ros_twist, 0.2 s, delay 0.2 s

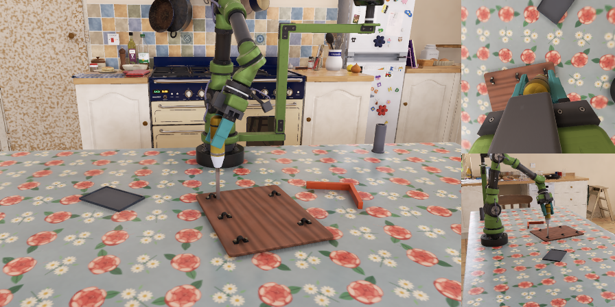R 347 -37 174, 13 -42 -90, -97 -22 -4, 41. Camera 1259 -83 433, -95 9 -31, 9 100 1

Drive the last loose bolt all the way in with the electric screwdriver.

twist: {linear: {x: 0.000, y: 0.000, z: 0.000}, angular: {x: 0.00, y: 0.00, z: 0.00}}
gripper: {position: 0.001}
